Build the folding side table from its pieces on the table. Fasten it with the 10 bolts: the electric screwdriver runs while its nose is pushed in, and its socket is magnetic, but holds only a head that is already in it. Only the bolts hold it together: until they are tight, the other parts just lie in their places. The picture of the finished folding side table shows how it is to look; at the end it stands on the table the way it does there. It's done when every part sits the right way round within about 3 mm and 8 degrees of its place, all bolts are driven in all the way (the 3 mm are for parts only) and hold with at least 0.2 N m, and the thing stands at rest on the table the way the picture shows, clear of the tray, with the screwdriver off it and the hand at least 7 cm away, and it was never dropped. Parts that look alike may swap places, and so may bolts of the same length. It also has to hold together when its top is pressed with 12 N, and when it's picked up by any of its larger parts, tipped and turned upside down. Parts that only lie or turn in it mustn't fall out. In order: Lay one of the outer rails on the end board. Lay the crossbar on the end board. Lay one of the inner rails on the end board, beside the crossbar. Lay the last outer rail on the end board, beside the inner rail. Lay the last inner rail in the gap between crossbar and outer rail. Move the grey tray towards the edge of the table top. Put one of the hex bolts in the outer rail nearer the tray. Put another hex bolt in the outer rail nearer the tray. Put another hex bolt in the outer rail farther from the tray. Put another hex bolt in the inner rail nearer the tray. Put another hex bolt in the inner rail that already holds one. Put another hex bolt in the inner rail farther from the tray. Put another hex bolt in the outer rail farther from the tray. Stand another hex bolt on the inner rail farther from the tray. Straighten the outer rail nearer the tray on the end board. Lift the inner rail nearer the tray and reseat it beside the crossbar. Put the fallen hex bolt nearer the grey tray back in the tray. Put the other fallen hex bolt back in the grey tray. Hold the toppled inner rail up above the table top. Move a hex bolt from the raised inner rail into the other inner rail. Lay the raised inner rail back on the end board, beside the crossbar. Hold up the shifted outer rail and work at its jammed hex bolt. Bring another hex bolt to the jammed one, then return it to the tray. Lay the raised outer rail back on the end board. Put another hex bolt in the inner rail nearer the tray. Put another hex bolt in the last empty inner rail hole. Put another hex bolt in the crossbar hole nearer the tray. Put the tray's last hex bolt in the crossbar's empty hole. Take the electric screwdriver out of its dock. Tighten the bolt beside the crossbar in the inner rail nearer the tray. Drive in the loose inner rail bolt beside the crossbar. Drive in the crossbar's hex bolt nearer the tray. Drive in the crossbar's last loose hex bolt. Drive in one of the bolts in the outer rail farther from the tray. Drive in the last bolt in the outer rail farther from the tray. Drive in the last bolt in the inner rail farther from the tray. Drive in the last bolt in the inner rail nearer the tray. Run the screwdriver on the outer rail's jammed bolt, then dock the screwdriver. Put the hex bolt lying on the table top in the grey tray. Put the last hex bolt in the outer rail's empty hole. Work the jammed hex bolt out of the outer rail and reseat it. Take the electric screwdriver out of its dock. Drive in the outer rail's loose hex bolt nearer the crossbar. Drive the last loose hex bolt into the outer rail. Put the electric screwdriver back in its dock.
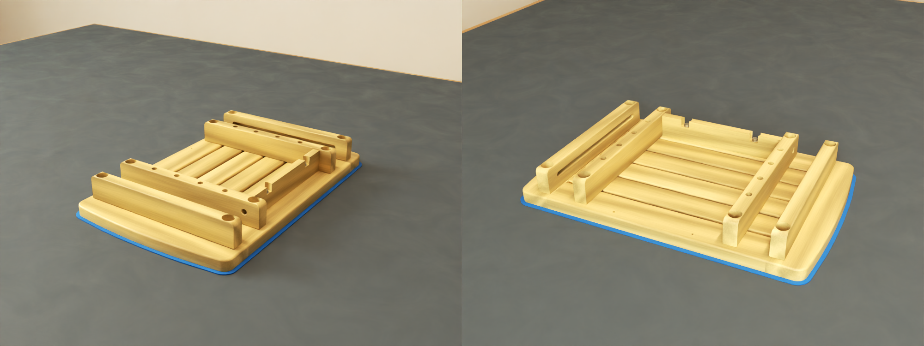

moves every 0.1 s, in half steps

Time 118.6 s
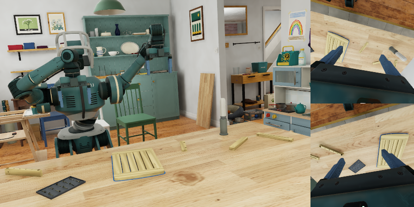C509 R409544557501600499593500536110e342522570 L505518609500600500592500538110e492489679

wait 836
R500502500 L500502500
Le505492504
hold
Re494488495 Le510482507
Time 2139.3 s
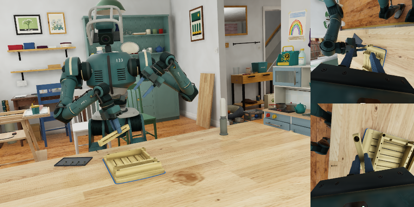C509 R452583569524597503567485428013e377560603 L480538590430571491571570509048e545551641

R537522481507546528500 L534476528
R535526481504546528500 L519486517
R533530483501544526500 L508494506500500500500
R528532486499536522500
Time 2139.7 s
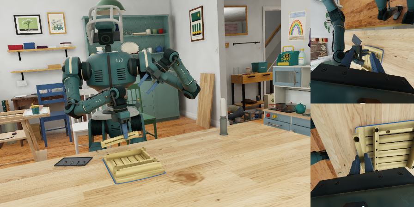C509 R460589566505600500542499409013e393555602 L483536593430571491571570509048e549548645

R522538491499524514500 L500500500
R513534492498514509500
R505526496
R503516500
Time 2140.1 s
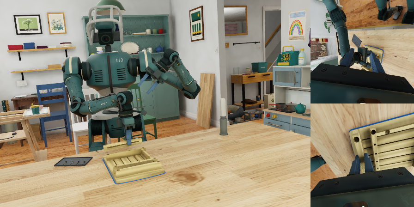C509 R462595565499600499533500406013e400554603 L483536593430571491571570509048e549548645

hold
hold
hold
hold
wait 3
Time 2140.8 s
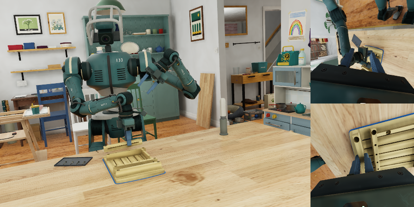C509 R462596565499600500533500406013e400554603 L483536593430571491570570509048e549548645

hold
hold
hold
hold
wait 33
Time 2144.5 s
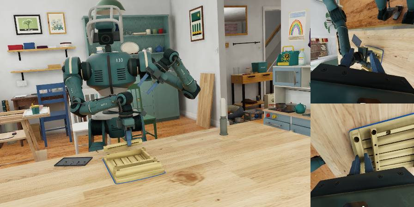C509 R462596565499600500533500406013e399554603 L483536593430571491570570509048e549548645

hold
hold
hold
hold
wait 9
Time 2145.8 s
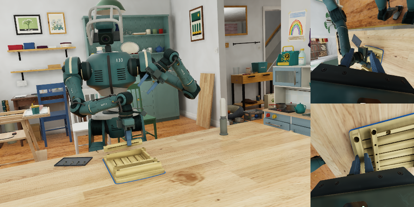C509 R462596565499600500533500406013e399554603 L483536593430571491570570509048e549548645

hold
hold
hold
hold
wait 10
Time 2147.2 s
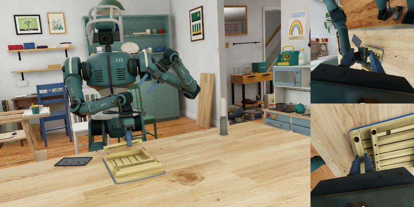C509 R462596565499600500533500406013e399554603 L483536593430571491570570509048e549548645

hold
hold
hold
hold
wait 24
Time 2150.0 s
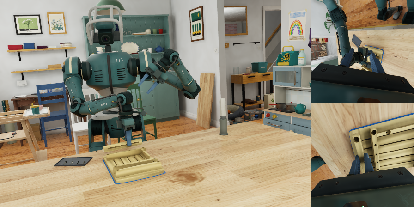C509 R462596565499600500533500406013e399554603 L483536593430571491570570509048e549548645

hold
hold
hold
hold
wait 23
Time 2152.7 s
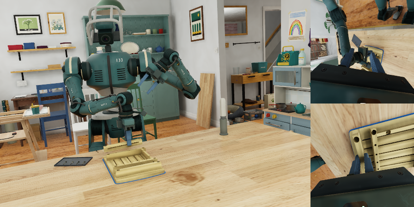C509 R462596565499600500533500406013e399554603 L483536593430571491570570509048e549548645

hold
hold
hold
hold
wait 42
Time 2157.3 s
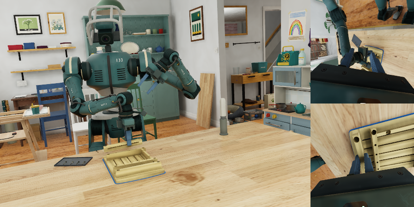C509 R462596565499600500533500406013e399554603 L483536593430571491570570509048e549548645

hold
hold
hold
hold
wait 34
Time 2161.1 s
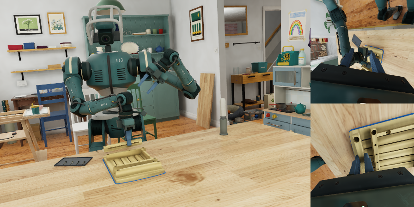C509 R462596565499600500533500406013e399554603 L483536593430571491570570509048e549548645

hold
hold
hold
hold
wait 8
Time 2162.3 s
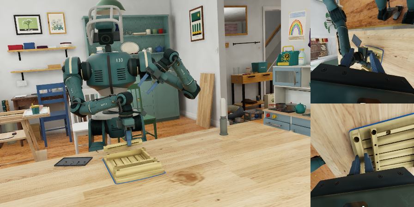C509 R462596565499600500533500406013e399554603 L483536593430571491570570509048e549548645

hold
hold
hold
hold
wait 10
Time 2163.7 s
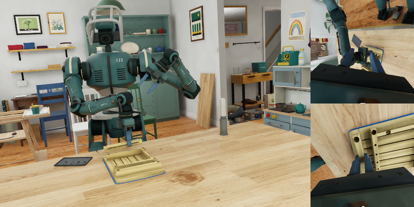C509 R462596565499600500533500406013e399554603 L483536593430571491570570509048e549548645

hold
hold
hold
hold
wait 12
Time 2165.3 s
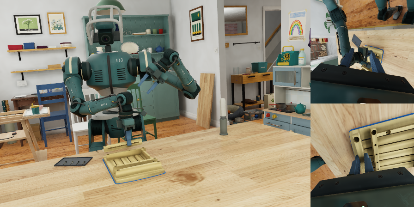C509 R462596565499600500533500406013e399554603 L483536593430571491570570509048e549548645

hold
hold
hold
hold
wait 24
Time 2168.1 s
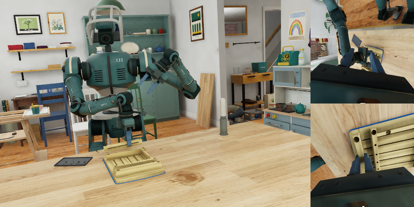C509 R462596565499600500533500406013e399554603 L483536593430571491570570509048e549548645

hold
hold
hold
hold
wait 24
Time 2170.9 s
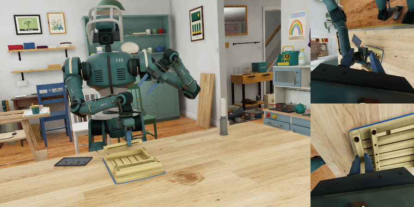C509 R462596565499600500533500406013e399554603 L483536593430571491570570509048e549548645

hold
hold
hold
hold
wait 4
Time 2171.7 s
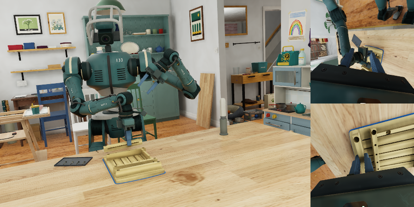C509 R462596565499600500533500406013e399554603 L483536593430571491570570509048e549548645

hold
hold
hold
hold
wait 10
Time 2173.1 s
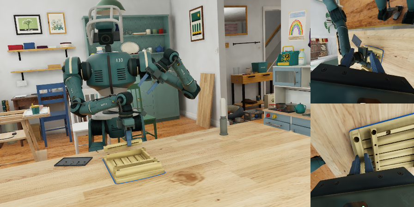C509 R462596565499600500533500406013e399554603 L483536593430571491570570509048e549548645

hold
hold
hold
hold
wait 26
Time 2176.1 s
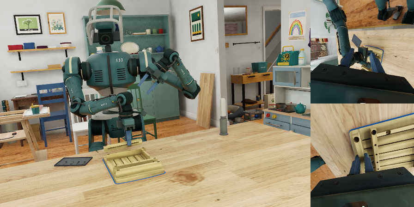C509 R462596565499600500533500406013e399554603 L483536593430571491570570509048e549548645

hold
hold
hold
hold
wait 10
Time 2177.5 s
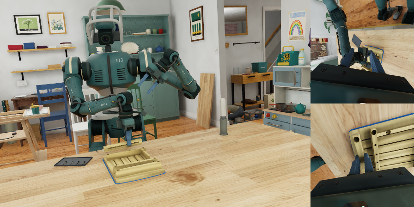C509 R462596565499600500533500406013e399554603 L483536593430571491570570509048e549548645

hold
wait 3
R500500500499500502500
R502502501498500506500
R502504501
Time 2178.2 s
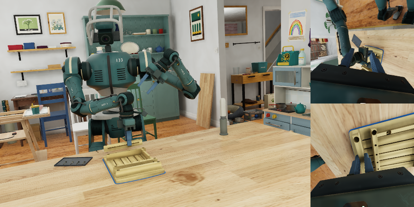C509 R462596565496600499533500406013e400554603 L483536593430571491570570509048e549548645

R500508500
R498510499
R498510499
R500510500
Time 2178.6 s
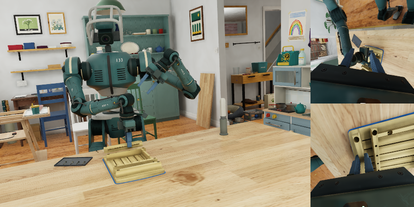C509 R462598565496600499533500406013e401554604 L483536593430571491570570509048e549548645

R500512500
R500512500
R500512500
R502510501
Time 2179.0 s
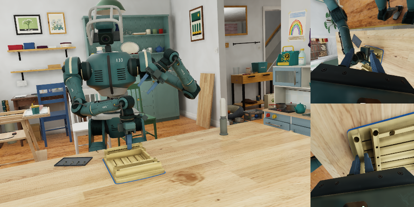C509 R462601565496600499533500406013e401555604 L483536593430571491570570509048e549548645

R502508501
R500508500
R500508500
R500506500
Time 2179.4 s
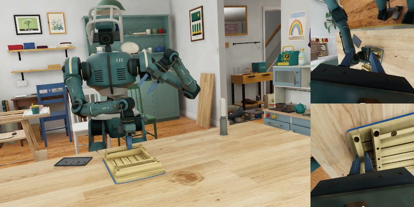C509 R462603565496600499533500406013e401555604 L483536593430571491570570509048e549548645

R500504500
R500504500
R503504500
R503504500
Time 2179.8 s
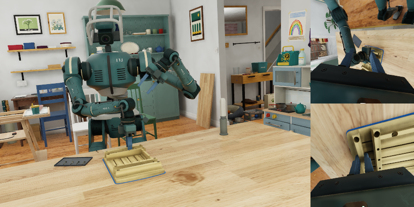C509 R462603565496600498533500406013e401555605 L483536593430571491570570509048e549548645

R502506501
R499508502
hold
R500508500
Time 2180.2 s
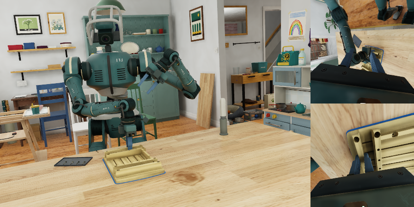C509 R462604565495600498533500406013e401555605 L483536593430571491570570509048e549548645

hold
R500500500500500500500
hold
hold
hold
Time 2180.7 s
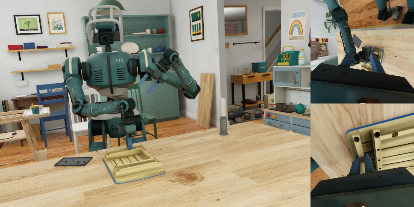C509 R462604565495600498533500406013e401556605 L483536593430571491570570509048e549548645

hold
hold
hold
hold
